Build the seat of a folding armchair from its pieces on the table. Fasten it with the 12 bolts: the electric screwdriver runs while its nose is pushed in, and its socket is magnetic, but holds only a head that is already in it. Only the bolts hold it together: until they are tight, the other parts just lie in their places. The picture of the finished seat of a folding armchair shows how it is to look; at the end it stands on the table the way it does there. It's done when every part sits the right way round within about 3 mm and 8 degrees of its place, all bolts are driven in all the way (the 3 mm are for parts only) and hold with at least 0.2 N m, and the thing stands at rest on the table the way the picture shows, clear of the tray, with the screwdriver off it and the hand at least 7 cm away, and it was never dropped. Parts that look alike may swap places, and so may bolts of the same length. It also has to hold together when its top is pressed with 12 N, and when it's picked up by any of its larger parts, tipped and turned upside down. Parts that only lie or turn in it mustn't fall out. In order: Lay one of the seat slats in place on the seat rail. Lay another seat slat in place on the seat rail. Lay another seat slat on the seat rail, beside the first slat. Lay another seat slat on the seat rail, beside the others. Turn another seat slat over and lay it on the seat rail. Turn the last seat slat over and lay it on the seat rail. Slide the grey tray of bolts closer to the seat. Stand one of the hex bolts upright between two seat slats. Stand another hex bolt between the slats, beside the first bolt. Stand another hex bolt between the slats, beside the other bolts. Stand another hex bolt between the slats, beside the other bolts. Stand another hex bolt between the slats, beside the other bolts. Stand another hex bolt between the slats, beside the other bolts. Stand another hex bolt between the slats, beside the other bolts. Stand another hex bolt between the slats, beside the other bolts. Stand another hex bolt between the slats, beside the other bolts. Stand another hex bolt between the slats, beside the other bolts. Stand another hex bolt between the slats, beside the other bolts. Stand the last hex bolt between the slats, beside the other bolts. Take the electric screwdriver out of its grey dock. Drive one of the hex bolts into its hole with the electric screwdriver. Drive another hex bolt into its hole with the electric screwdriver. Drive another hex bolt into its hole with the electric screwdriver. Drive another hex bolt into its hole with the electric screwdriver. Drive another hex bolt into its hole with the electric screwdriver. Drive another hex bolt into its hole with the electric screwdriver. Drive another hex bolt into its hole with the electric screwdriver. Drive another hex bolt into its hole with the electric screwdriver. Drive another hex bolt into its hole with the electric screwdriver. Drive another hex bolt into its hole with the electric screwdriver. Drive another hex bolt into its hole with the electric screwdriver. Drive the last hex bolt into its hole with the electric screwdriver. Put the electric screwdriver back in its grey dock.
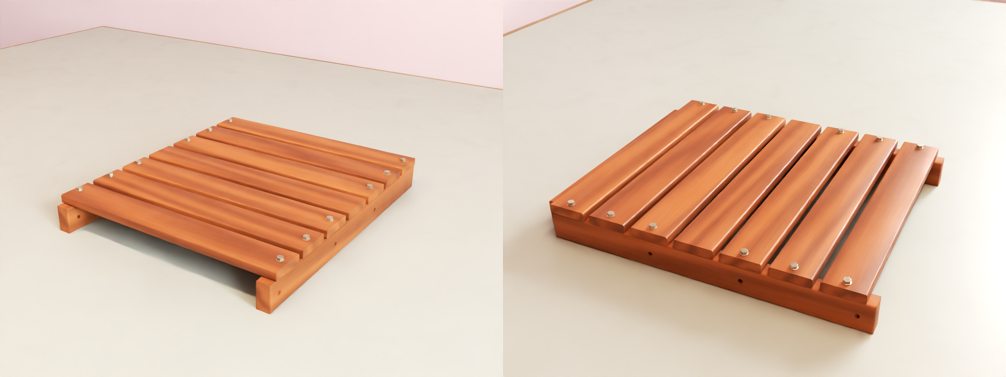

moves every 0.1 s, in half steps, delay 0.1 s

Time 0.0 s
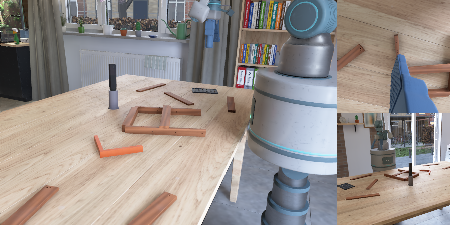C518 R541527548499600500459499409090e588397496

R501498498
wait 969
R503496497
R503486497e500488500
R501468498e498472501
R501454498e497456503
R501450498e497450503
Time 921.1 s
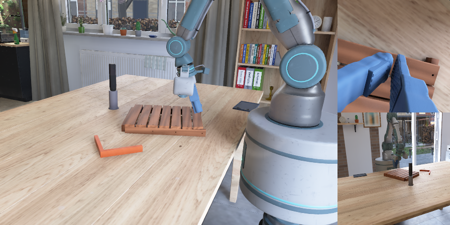C518 R530583506534594497493499400004e553442486

R498498493488528499500
R496498493484538498500
R496498493478546496500
R494496492475552491500
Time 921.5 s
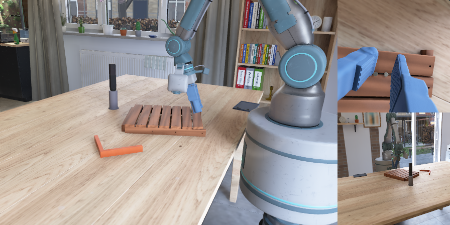C518 R529583505532592479470489405022e553445492

R492496490472558488500
R493494488471558484500
R495494488470556481500
R493494488467556476500
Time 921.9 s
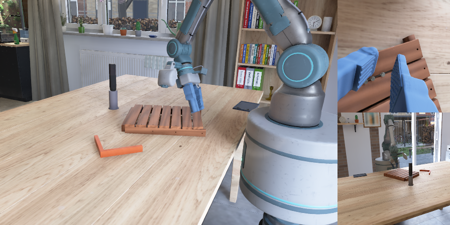C518 R527582503525582448432477430022e551452505

R492494490466554472500
R492494490467550470500
R492492490465546468500
R494496492465540468500
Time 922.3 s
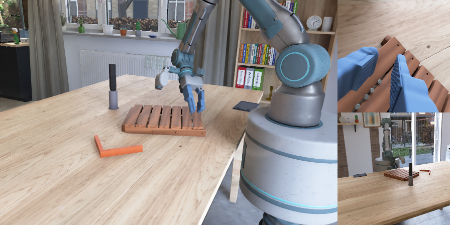C518 R525581502514561422407481468022e549462518

R493504494470532473500
R495508495477524479500
R498512493484516483500
R499512496491510489500
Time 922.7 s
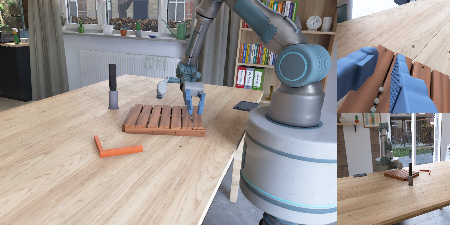C518 R524583501505541409400496493022e547473527

R499512498495506495500
R501508498
hold
hold
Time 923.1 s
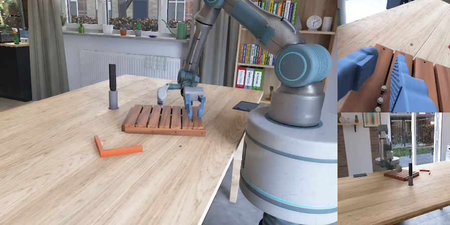C518 R523585501503537407400500497022e547475529

hold
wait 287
R501490496
R504482499502502501500
R513476506505508497500
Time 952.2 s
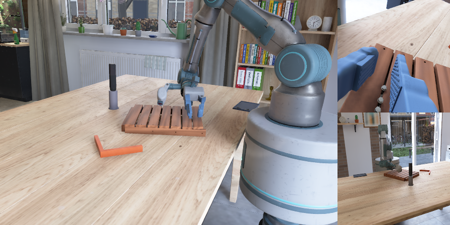C518 R523584501503538407400500497022e548474528

R524474517510518494487
R537478531515530492500
R552482543520540489500
R565492557523550485500
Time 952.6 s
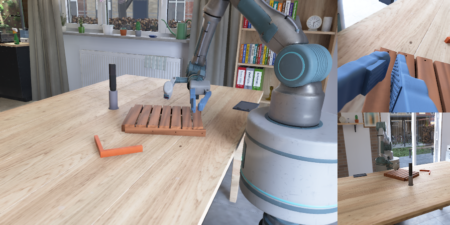C518 R530580506490546412401505514008e561463528

R573498568525558486500
R576502571522560487500
R577504569520562489500
R574506570517564490500
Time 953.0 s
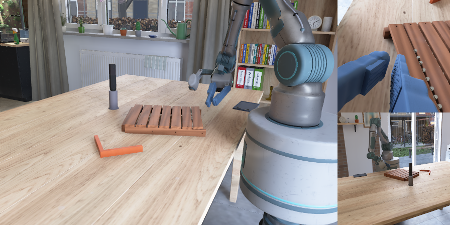C518 R546580521460561432418508556008e585453527

R575504573516566494500
R575504573513566497500
R578504571510566501500
R580504572507566504500
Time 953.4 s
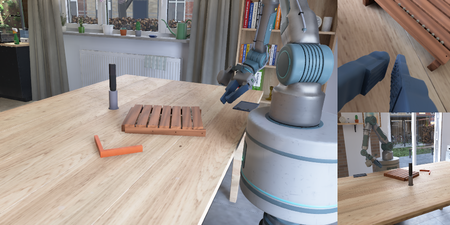C518 R562581538435568465456503590008e606449524

R582500572506566508500
R582498572505564514500
R578502569504562516500
R570508563502556515500
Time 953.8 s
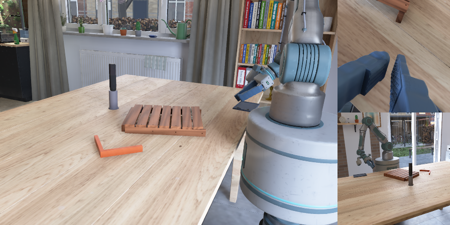C518 R581581553422562503503499600008e624452523

R557516551502546515500
R539526538503532513500
R525534523502520509500
R511536511501510502500
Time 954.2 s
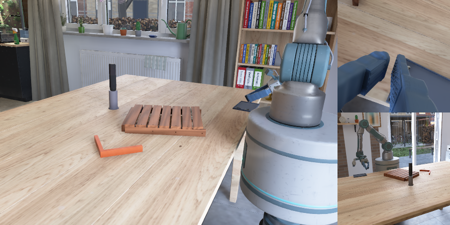C518 R592586563421554527533500594008e635460528

R503530503
R498522499
R496514499500500500500
hold
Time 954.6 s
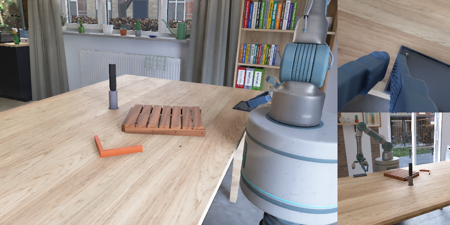C518 R593593564421554530535500594008e637465531

hold
hold
R501498498
hold
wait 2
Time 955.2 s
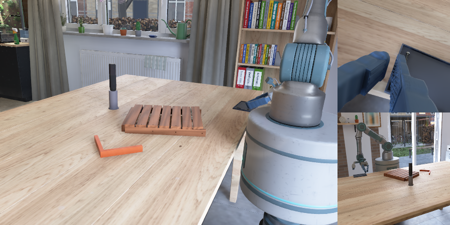C518 R593593564421554530535500594008e637465532

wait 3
R501502498
R500506500
R500508500
R501506502
R503504505
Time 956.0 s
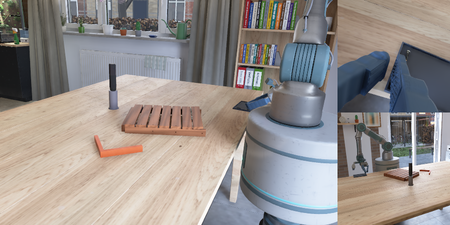C518 R593595565421554530535500594008e638467533

R504502507
R504500507
R504502507
R502500507
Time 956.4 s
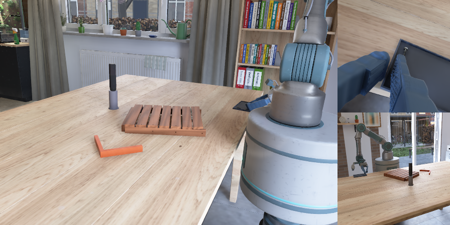C518 R594595566421554530535500594008e638468533

R502498507
R500498506
hold
R500496500
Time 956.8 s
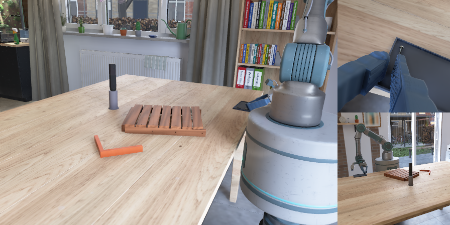C518 R594596568421554530535500594008e638468534

R500492500501500502504
R498486499500496506500
R497482503502488517500
R495486509504478532500
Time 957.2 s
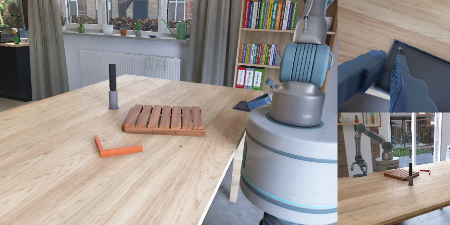C518 R593594569418551528533501594012e639469534

R494492513504472545500
R495494511504470547500
R498494508503476536500
R499496502503488519500
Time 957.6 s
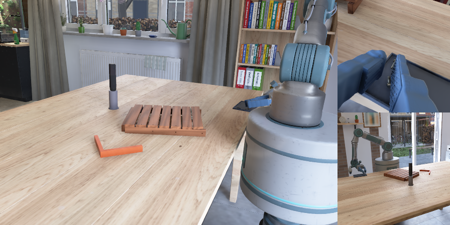C518 R592592572403523511512505599012e644487544

R499496498502498507500
hold
hold
hold
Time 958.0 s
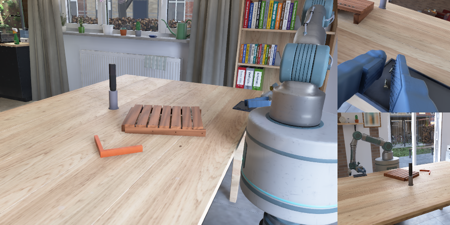C518 R592592572402518508509505599012e644489544

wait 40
R501498498500500500503
R501502498500496500503
R501504498500492500503
R499504498500492500495
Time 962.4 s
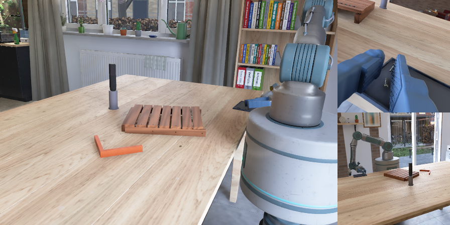C518 R592593572402518506507505600015e644490545

R499504498
R501506498
R500506500
R500506500
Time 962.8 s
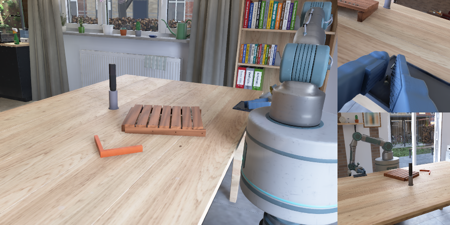C518 R592594572402518504505505600008e644492546

R500504500
R501504498
R501504496
R501504496
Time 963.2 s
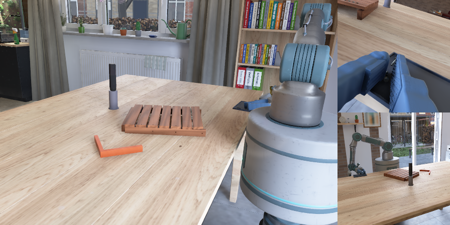C518 R592596572402518504505505600008e644493546

R501498498
hold
hold
R499498498
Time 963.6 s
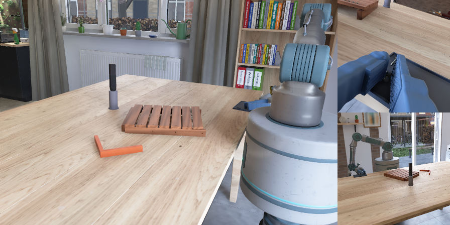C518 R592596572402518504505505600008e644493546

hold
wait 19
R501498498500500500503
R501500498500500500503
R499502498500500500503
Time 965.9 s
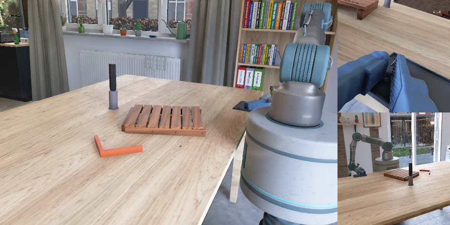C518 R592596572402518504505505600011e644493546

R499502498500500500497
hold
R501498498
hold
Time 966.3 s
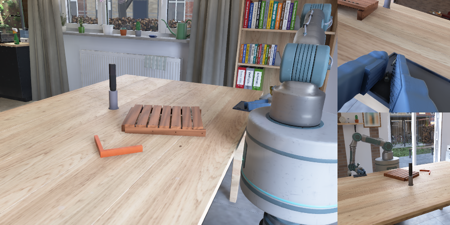C518 R592596572402517504505505600006e644493546

hold
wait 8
R498498499
R498496499
hold
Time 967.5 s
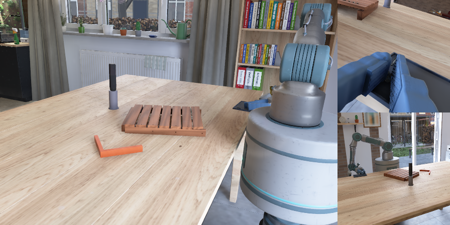C518 R592595572402518504505505600006e644493546

R501494498
R501490498
R501488498
R501488498
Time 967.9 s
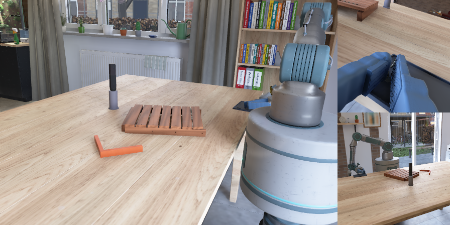C518 R592594572402518504505505600006e644492546

R501488498
R501490498
hold
hold
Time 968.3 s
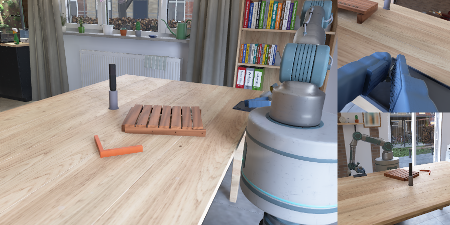C518 R592593572402518504505505600006e644490545

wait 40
R500496500
R501490498
R499480496
R497466495
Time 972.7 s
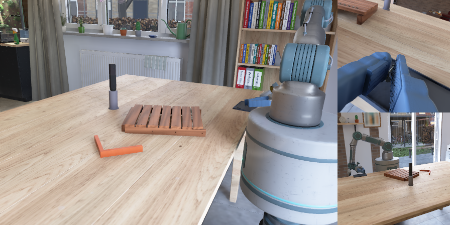C518 R592591572402518504505505600006e644489544

R496454493502498501500
R486450484502492499500
R474452474504484495500
R461464460504476493500
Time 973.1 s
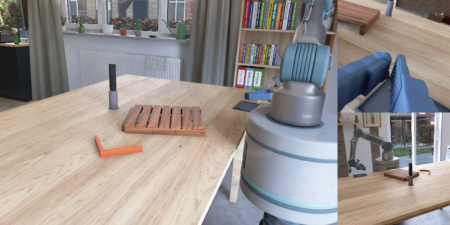C518 R589581569402519499499504600006e639479541

R450478449507470491500
R437490435507462489500
R428496424509456488500
R426500422509454490500
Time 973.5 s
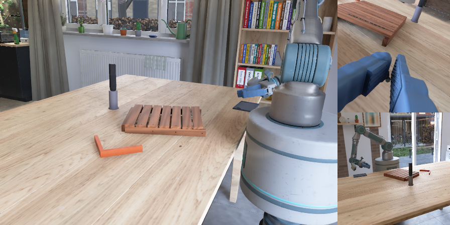C518 R576579556408528474473500596005e626471541

R429500420507454491500
R429500420507452491500
R429500420507450491500
R430500423506452493500
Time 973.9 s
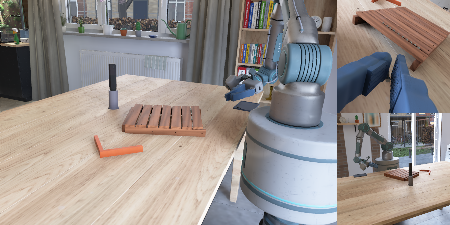C518 R560579539425536445440498580005e606467542

R431498425505454495500
R435498428503456497500
R435498428501456498500
R433498428501454498500
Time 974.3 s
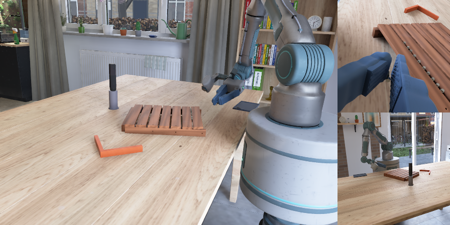C518 R545579523449539424417498555005e585465539

R431498425501452498500
R433500428498454499500
R439504436498458499500
R450510447498466501500
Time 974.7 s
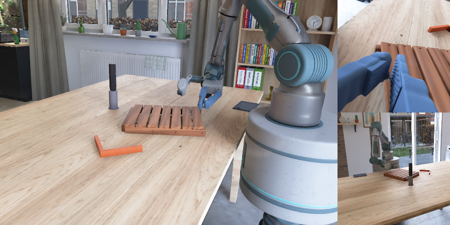C518 R530580507479539410403500522005e561468532

R460514458498474501500
R473518472498482501500
R482518481498490499500
R492514490498496499500
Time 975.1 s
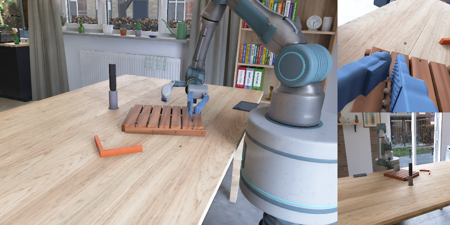C518 R523584501494538408400500507005e550473530

R497508495
hold
hold
hold
hold
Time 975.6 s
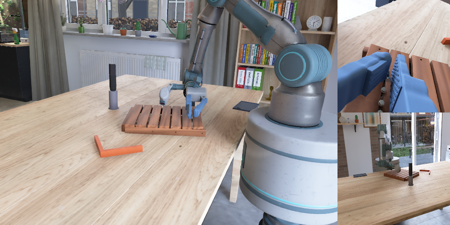C518 R523585500494537407400500507005e549474530

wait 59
R501500498
R503504497
R503506497502500501500
R501506496
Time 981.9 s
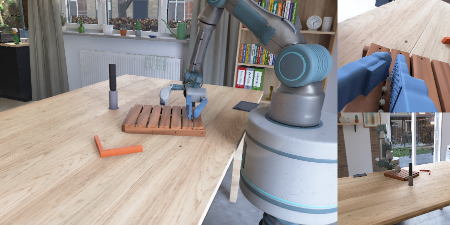C518 R523586500494538408400500507005e549475530

R501504496
hold
R501498498500500500503
hold
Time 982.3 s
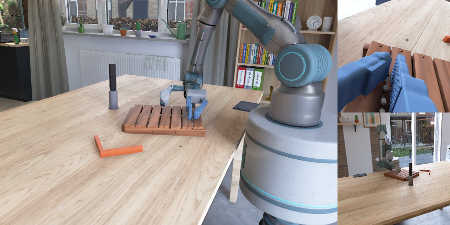C518 R523587500494538408400500507005e549475530

hold
R501494498
R501490496
R501488496
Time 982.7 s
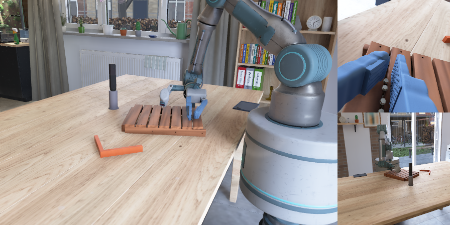C518 R523586500494538408400500507008e549475530

R502490499500500500514
R502494499
R501496498
hold
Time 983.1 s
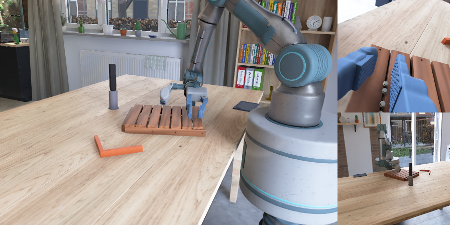C518 R523585500494538408400500507022e549474530

hold
hold
hold
hold
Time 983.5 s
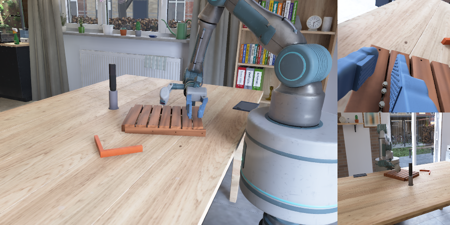C518 R523585500494538408400500507022e549474530

hold
hold
hold
hold
hold
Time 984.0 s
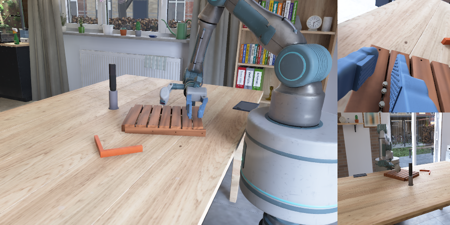C518 R523585500494538408400500507022e549474530

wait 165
R501492498
R501486498
R507480504504504499500
R515476512507512496487
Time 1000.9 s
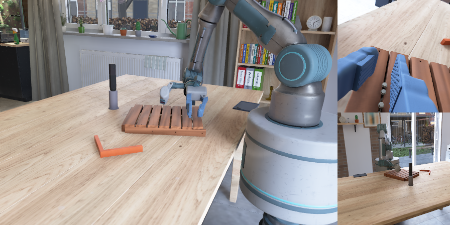C518 R523584500494538408400500507022e551471529

R524474525513522491500
R531480538516530488500
R540490550521540485500
R547500563524550482500
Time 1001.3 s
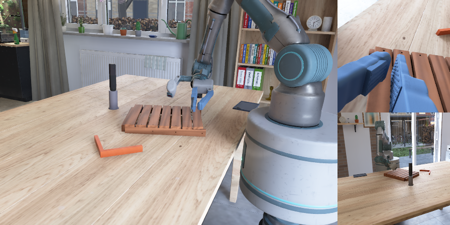C518 R528579507480548415404506526008e564461528

R554504567524558482500
R556504567523562484500
R558504570521562485500
R557504574518562486500
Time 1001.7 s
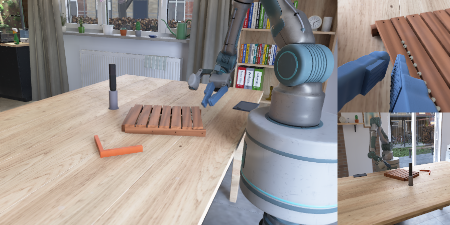C518 R540580522454564439426510566008e584451525

R555504573515562492500
R553502571514562495500
R555502571513562499500
R561502573512564503500
